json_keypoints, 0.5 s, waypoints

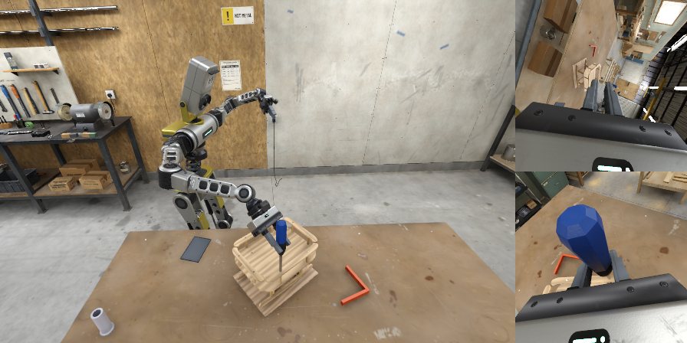R 636 -558 332, 70 -38 -61, -47 -88 0, 32. L 411 275 490, 59 -69 -42, 27 -32 91, 13. Base. Camera 739 -1111 944, -26 82 -51, 96 28 -4
{"right": {"points": [552.3, -512.2, 405.1, 648.3, -534.7, 332.0, 623.7, -580.3, 332.1]}, "left": {"points": [340.4, 358.1, 540.4, 415.2, 269.8, 504.7, 406.2, 280.5, 474.7]}, "base": [0.0, 0.0, 0.000]}

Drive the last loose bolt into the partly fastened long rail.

{"right": {"points": [550.6, -511.4, 403.4, 645.0, -537.5, 330.8, 625.3, -574.5, 330.7]}, "left": {"points": [339.7, 358.2, 540.5, 414.9, 270.2, 504.9, 405.8, 280.8, 474.9]}}
